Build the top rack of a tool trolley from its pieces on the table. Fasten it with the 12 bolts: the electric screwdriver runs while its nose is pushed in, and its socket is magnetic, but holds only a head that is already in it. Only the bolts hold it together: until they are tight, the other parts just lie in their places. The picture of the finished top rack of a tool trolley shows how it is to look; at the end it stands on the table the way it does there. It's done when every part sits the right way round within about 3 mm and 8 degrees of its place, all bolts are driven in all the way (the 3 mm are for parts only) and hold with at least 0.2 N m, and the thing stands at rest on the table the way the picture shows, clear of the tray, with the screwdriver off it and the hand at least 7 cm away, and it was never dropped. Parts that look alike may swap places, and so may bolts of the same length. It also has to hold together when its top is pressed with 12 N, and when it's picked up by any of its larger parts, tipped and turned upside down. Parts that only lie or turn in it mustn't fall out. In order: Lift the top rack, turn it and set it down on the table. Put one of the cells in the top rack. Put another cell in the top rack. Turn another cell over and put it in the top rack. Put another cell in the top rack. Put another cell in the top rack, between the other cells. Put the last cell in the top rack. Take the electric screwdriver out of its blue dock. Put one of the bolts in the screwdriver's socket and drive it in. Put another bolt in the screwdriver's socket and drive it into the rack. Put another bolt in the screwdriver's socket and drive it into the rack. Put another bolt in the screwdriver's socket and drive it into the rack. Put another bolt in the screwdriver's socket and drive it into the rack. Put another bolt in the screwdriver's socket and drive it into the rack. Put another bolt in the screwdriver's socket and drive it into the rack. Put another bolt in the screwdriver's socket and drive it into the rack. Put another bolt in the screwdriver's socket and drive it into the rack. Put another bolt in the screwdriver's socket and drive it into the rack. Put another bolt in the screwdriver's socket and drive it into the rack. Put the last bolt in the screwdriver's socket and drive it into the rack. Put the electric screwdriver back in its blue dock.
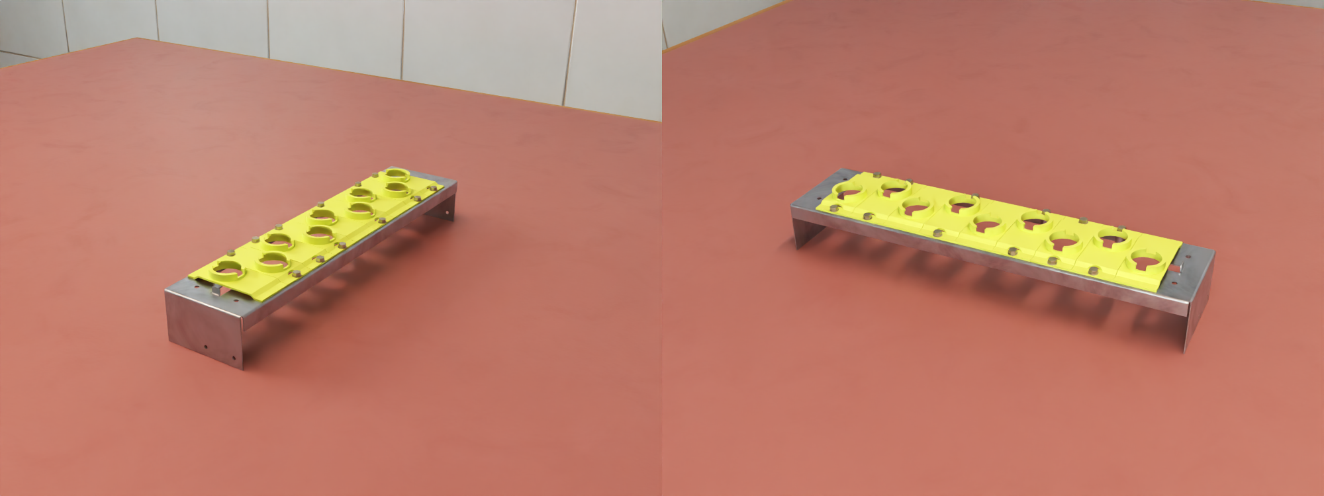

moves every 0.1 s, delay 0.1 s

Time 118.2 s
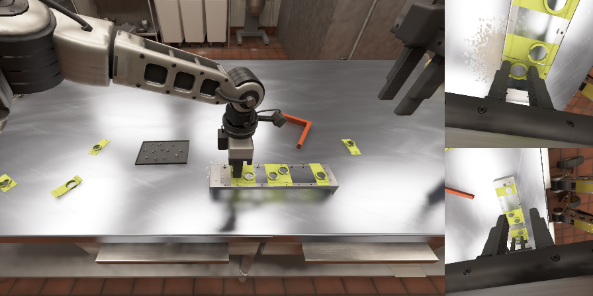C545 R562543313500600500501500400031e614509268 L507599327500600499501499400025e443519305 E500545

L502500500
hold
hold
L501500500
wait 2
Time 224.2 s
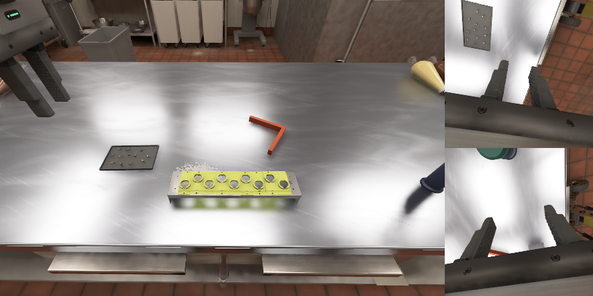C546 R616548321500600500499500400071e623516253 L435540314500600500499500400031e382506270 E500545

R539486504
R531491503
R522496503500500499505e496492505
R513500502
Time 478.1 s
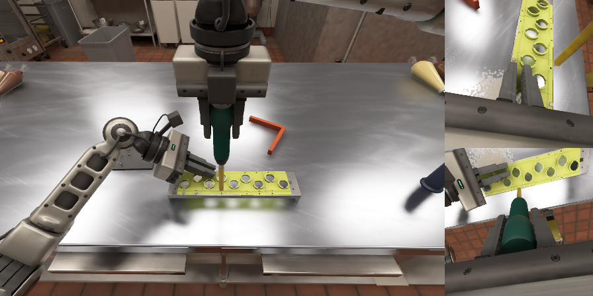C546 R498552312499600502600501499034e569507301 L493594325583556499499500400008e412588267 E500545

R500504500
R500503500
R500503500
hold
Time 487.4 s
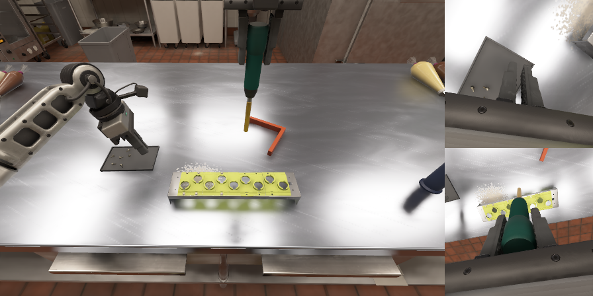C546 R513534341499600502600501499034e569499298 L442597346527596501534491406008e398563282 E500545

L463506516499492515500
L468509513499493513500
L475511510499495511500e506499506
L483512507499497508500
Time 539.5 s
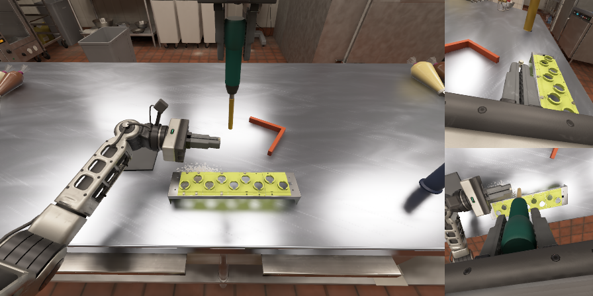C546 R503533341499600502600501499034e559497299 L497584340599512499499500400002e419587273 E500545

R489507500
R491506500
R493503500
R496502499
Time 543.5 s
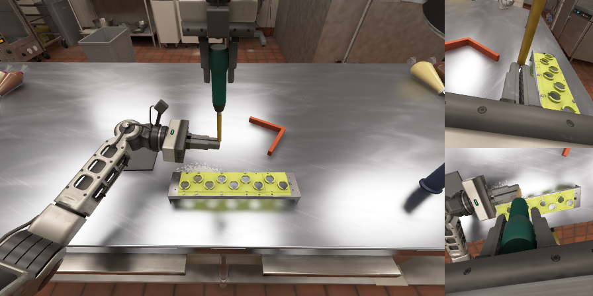C546 R497543341499600502600501499034e557502301 L497585340599513499499500400003e419587273 E500545

hold
R499500499 L500496500500500499500
R499497500 L501497500
R499498500
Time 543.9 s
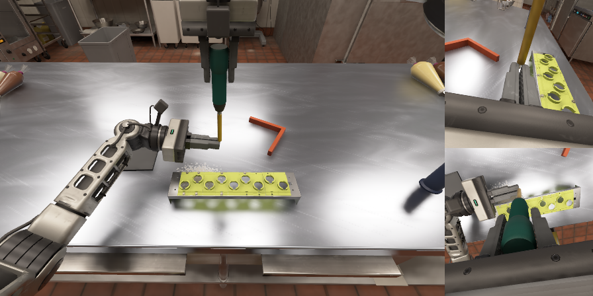C546 R497542341500600502600500499034e556501301 L497585340599513499499500400003e419587273 E500545

hold
hold
hold
Re501515505
hold
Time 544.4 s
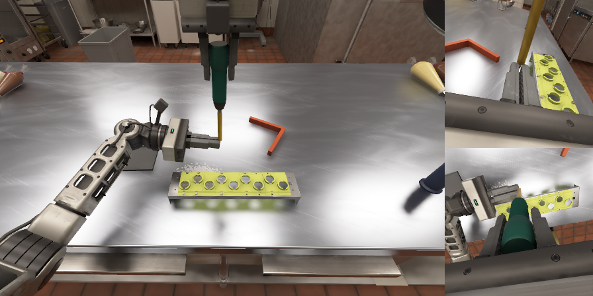C546 R497541341500600502600500499035e556503301 L497584341599513499499500400002e419587273 E500545

hold
hold
hold
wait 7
L500499499500500500514
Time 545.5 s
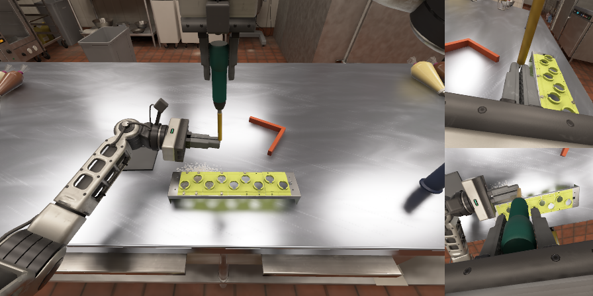C546 R497541341500600502600500499035e556504302 L497584340599513499499500400002e419587273 E500545

L500499499500500500507
hold
L500502500500500500497
L499501500500500500497
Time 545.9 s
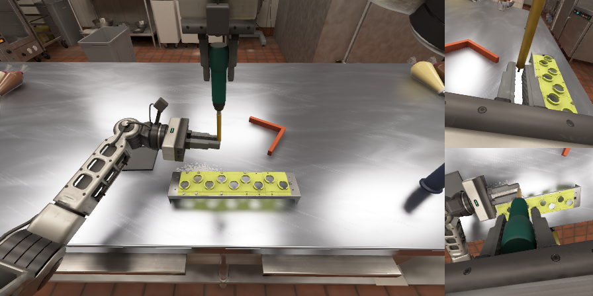C546 R497542341499600502600501499035e556505302 L497584340599513499499500400012e419587273 E500545

R500496499 L498501500
R500494499 L496501499
R500493500 L492501498500500501500
R500494499 L491502496500500503507
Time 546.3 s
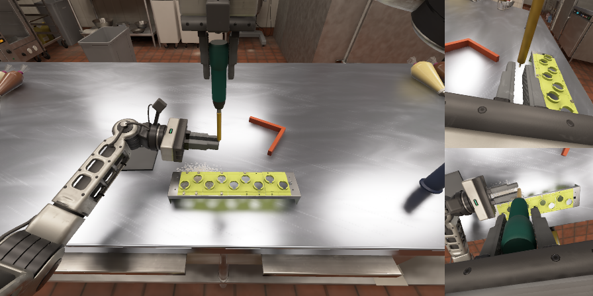C546 R497540341499600502600501499035e556504302 L495584340599513499499500400012e418587273 E500545

R502495497 L494504492500500507500
R505498491 L501505488500500511500
R509502484 L509506484500500514500
R514507477 L515507481500501516500
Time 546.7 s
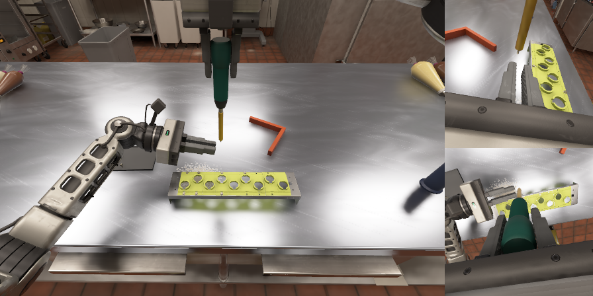C546 R499540337499600503600501499035e560504301 L495586335596528499499500400009e413585271 E500545

R518511470 L518508480500500518500
R520513465 L518509482500500517500
R520513463 L517509484500500514500
R519513465 L515509487500500511500
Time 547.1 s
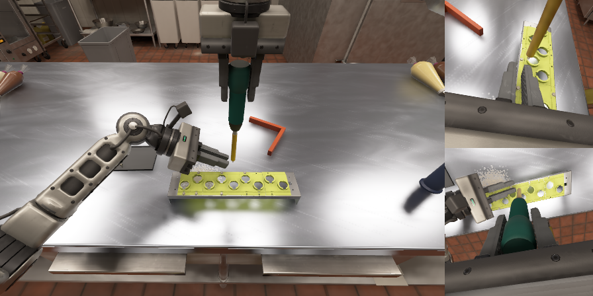C546 R507546322499600503600501499035e575506299 L503590327586551499499500400009e411582274 E500545

R516513470 L513510491500500507500
R511512478 L510510495500501504500
R507511487e510502497 L506509499
R504509494 L502507500
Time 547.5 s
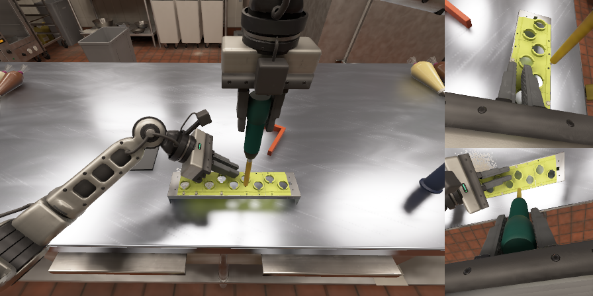C546 R512551312499600503600501499035e583509297 L507594325582557499499500400009e413582276 E500545

R501505498 L501505500
R500503499 L500503500
hold
hold
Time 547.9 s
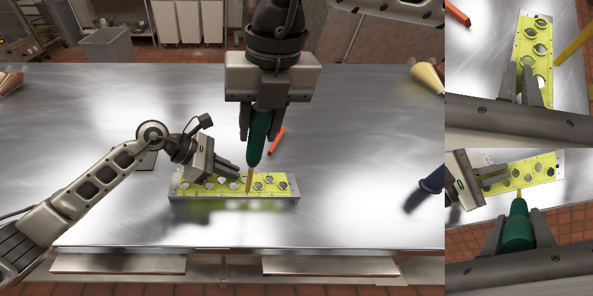C546 R513554311499600502600501499035e583510297 L508595325582557499499500400009e414583275 E500545

hold
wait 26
R500501501
R500502501
R500502501
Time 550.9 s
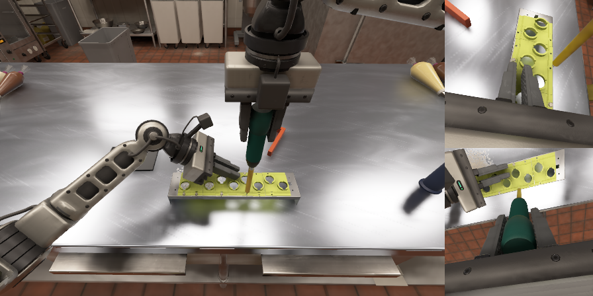C546 R513554312499600502600501499035e583510297 L508595325582557499499500400009e414583275 E500545

R500502500
R500502500
R500502500
R500502500
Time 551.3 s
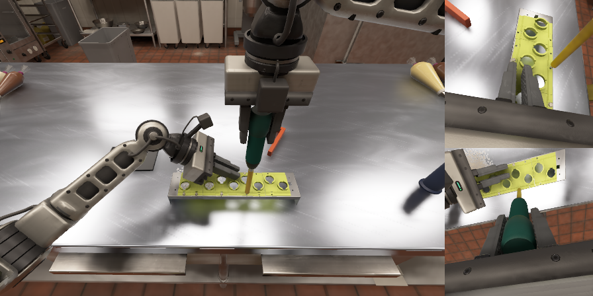C546 R513556312499600502600501499035e583511297 L508595325582557499499500400009e414583275 E500545

R500502500
hold
hold
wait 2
Re498514504
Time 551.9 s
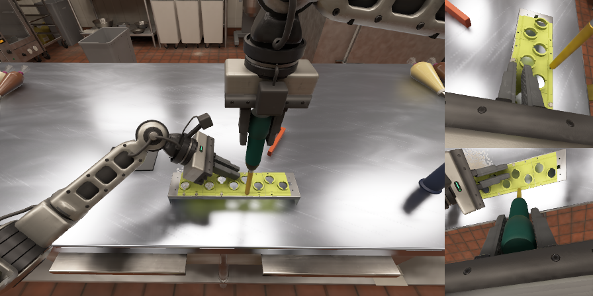C546 R513556312499600502600501499035e584511297 L508595325582557499499500400009e414583275 E500545

hold
hold
hold
hold
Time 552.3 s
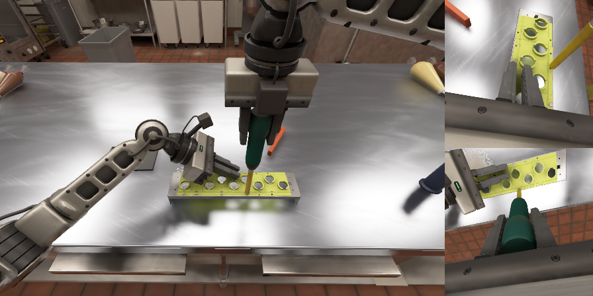C546 R513556312499600502600501499035e583515298 L508595325582557499499500400009e414583275 E500545

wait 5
R500502501
R500504501
R500505500
R500505500
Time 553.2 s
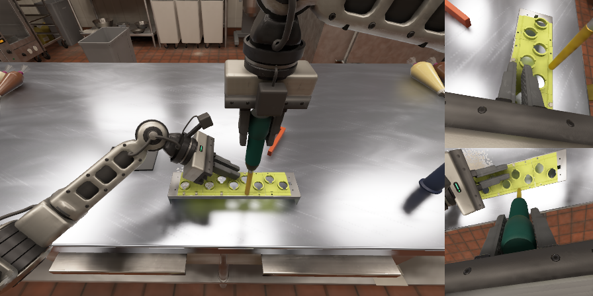C546 R513557312499600502600501499035e583515299 L508595325582557499499500400009e414583275 E500545

hold
R500504500
hold
R500504500
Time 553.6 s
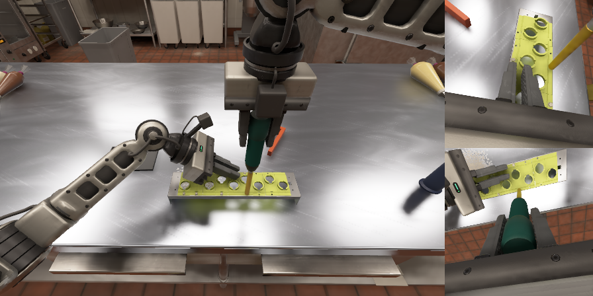C546 R513557312499600502600501499035e583515299 L508595325582557499499500400009e414583275 E500545

hold
R500504500
hold
R500504500
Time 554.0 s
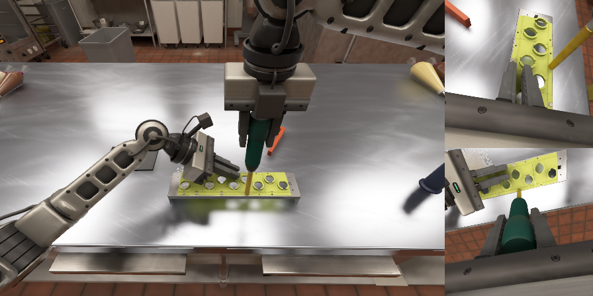C546 R513558312499600503600501499035e583515299 L508595325582557499499500400009e414583275 E500545

hold
R500504500
hold
R500505501
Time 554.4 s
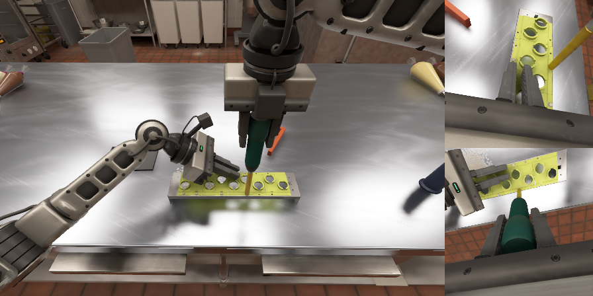C546 R513558312499600503600501499035e583515299 L508595325582557499499500400009e414583275 E500545

hold
R500504500
hold
hold
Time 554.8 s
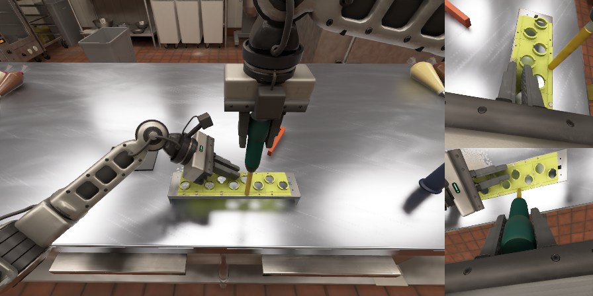C546 R513558312500600502600500499035e583516299 L508595325582557499499500400009e414583275 E500545

hold
hold
R500504500
hold
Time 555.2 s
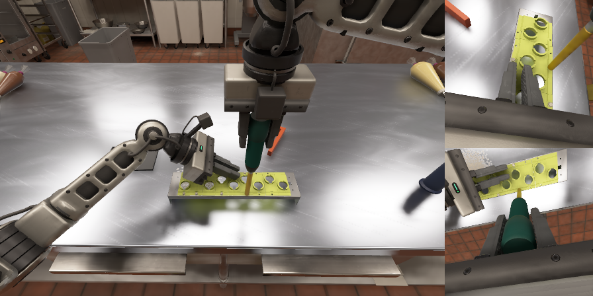C546 R513558312499600502600501499035e583516299 L508595325582557499499500400009e414583275 E500545

R500505500
hold
hold
hold
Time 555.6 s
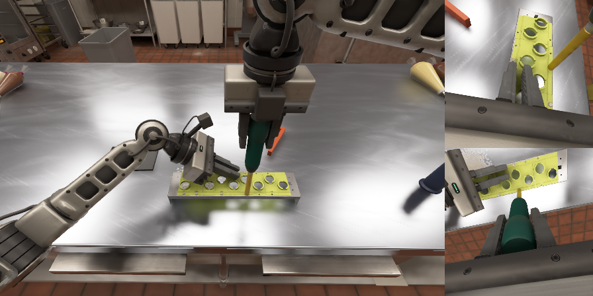C546 R513558312499600503600501499035e583516299 L508595325582557499499500400009e414583275 E500545

hold
hold
hold
hold
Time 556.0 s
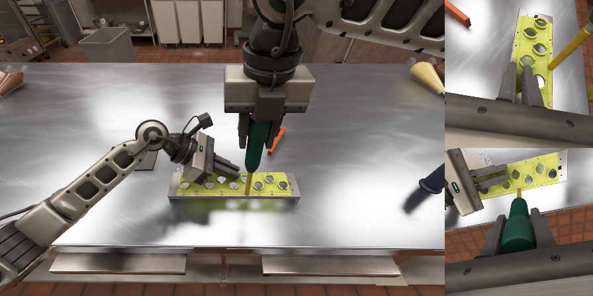C546 R513558312500600503600500500035e583516299 L508595325582557499499500400009e414583275 E500545

hold
hold
hold
hold
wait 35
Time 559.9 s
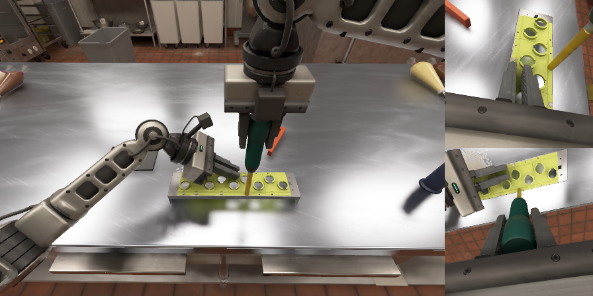C546 R513558312499600503600501499035e583516299 L508595325582557499499500400009e414583275 E500545

hold
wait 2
R500504501 L500504500
L500505500
R500501501 L500506500
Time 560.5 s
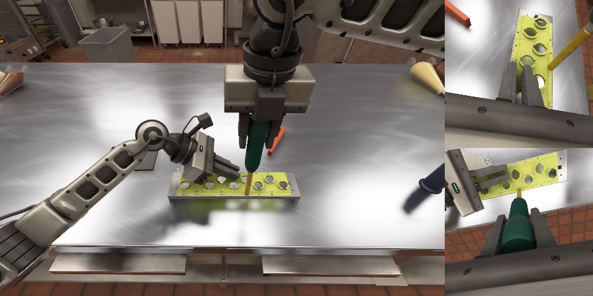C546 R513558312499600502600501499035e583516299 L508595325582557499499500400009e414583275 E500545

R500497500 L499507500
R500493500
R500489502
R500483507 L498506499
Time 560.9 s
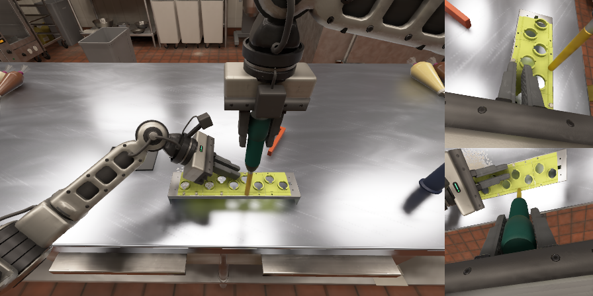C546 R513556312499600502600501499035e583514299 L508595325583556499499500400009e414583275 E500545

R500481514 L497503500499499502500
R500478523e493481498 L495497500498499502500
R500477531 L493490501497497502500
R499475537e485482500 L488485503493493503500
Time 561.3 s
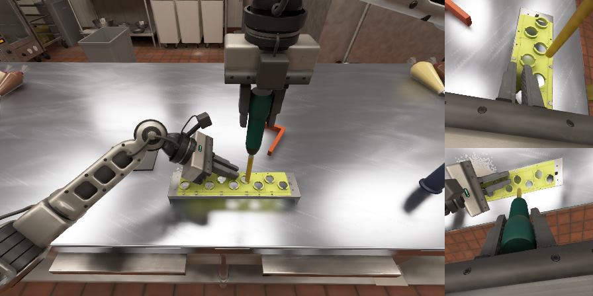C546 R513547320499600502600501499035e580508298 L506594325582557499500498400009e412582276 E500545

R499475539e482478499 L483487505487488505500
R500477537 L479493506480483506500
R500482531 L476499507476479507500
R500488522 L475503508473476508500
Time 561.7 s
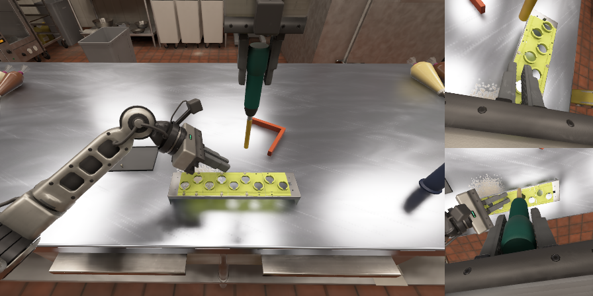C546 R513538336499600502600501499035e571502299 L498590327577564502522476406009e408578277 E500545

R500492513 L473503509473475508500
R500496506 L473503509473474508500
L474504509474473508500
L474505509476472509500
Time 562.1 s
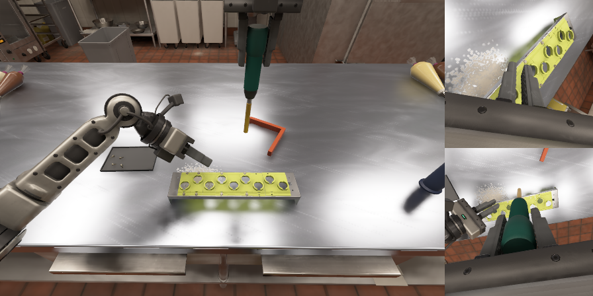C546 R513535341499600502600501499035e569501299 L487591331568574501559448438009e405574278 E500545

L474505508477471509500
L474504508478469508500
L474504508479469508500e497496502
L473505509479469509500
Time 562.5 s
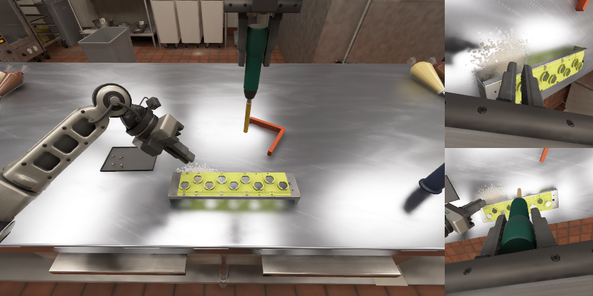C546 R513535341499600502600501499035e569501299 L477593334558582502581443484009e403571279 E500545

L473505509480468509500
L473503508482467508500
L473503508484467508500
L473504509485466509500
